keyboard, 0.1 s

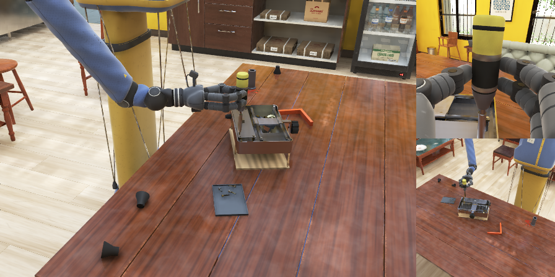R 101 497 1184, 100 -3 6, 6 0 -100, 31, tips 0 -28 176, 15 26 178, -15 26 177. Base. Camera 757, 0 48 87, 100 -1 0

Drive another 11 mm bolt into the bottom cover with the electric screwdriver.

> f1 x15
